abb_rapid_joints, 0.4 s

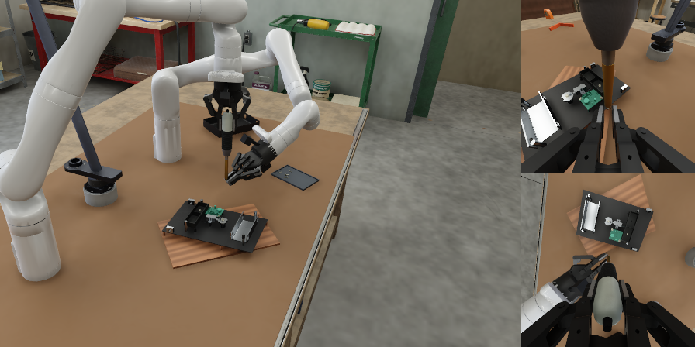R joints 56 33 5 61 -1 86 -124, 390 99 305, 2 -2 -100, -95 -31 -1, 30. L joints -30 72 -61 91 5 67 110, 406 117 117, -55 -65 -52, -76 64 0, 11. Camera 830 -972 829, -25 82 -51, 94 33 6
T_ROB_R: MoveAbsJ [56.0,33.1,5.3,61.3,-1.1,86.1,-123.5], vmax, fine, tool0;
T_ROB_R: g_MoveTo 30.3;
T_ROB_L: MoveAbsJ [-30.2,72.4,-61.1,90.7,5.2,67.4,109.6], vmax, fine, tool0;
T_ROB_L: g_MoveTo 11.0;

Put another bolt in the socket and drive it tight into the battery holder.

T_ROB_R: MoveAbsJ [56.1,32.9,5.3,60.9,-1.1,86.7,-123.6], vmax, fine, tool0;
T_ROB_R: g_MoveTo 20.7;
T_ROB_L: MoveAbsJ [-30.7,72.1,-61.3,89.2,5.0,69.5,109.7], vmax, fine, tool0;
